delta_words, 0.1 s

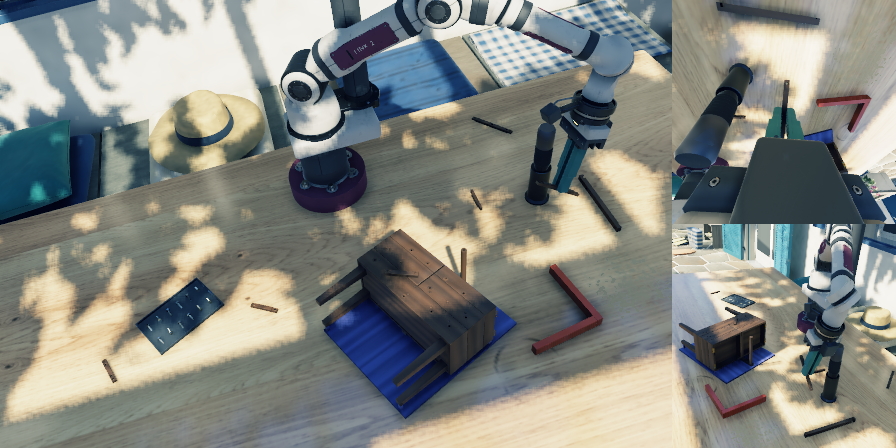R 296 827 785, -23 96 -15, 24 -9 -97, 7. Camera 947, -11 74 66, 99 14 0

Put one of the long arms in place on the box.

R left 41 up 5 near 25 tipnear 5 ccw 6 tipleft 10 close 7
